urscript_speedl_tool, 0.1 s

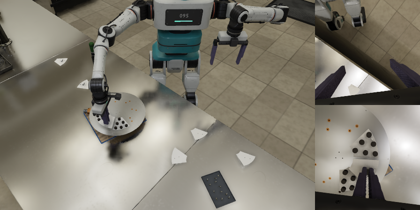R -252 952 708, 0 100 1, -19 1 -98, 7. L 363 745 947, 0 100 0, 100 0 5, 128. Base. Camera 1025, 1 76 65, 100 -1 0

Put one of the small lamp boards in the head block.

speedl(in_tool([-0.006, 0.002, 0.007, 0.00, 0.00, 0.00]), a=5) # right
rq_move(255) # right
speedl(in_tool([0.000, 0.000, 0.000, 0.00, 0.00, 0.00]), a=5) # left
rq_move(0) # left
set_base([0.000, 0.000, 0.00])
